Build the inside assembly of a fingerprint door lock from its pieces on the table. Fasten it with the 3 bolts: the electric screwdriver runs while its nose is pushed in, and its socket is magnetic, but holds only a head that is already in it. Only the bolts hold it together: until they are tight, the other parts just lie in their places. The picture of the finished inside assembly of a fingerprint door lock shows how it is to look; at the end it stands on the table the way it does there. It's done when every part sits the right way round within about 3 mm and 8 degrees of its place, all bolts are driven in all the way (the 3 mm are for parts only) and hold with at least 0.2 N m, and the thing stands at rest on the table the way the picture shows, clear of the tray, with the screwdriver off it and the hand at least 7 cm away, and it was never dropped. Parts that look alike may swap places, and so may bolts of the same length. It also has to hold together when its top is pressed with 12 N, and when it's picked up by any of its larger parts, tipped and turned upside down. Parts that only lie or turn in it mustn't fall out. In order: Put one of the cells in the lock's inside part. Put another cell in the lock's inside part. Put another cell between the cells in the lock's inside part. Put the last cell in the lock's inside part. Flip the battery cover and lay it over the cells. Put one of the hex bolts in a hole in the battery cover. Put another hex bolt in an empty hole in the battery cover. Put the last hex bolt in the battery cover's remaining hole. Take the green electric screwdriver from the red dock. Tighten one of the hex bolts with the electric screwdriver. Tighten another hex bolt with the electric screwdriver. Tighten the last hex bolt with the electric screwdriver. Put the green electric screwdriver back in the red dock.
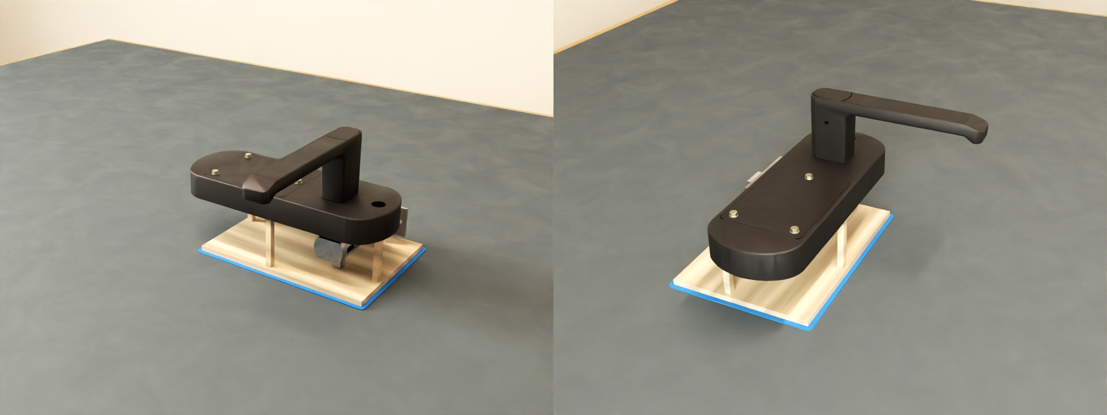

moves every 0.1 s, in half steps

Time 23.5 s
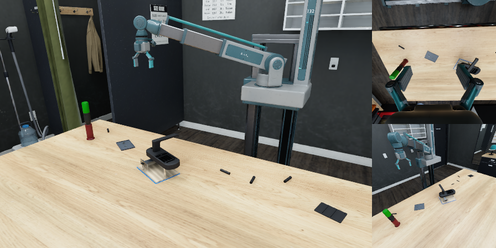C521 R440552606499600500585501447096e464502608

hold
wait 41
B500496500
B500487500
B500476500
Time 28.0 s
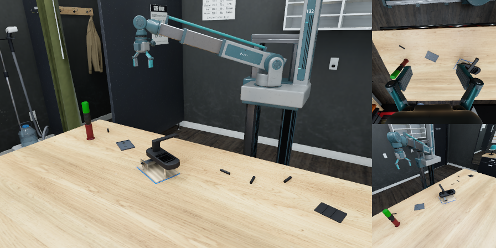C521 R439551606499600500585501447096e462502609

B500465500
B500456500
B499448499
B499442499
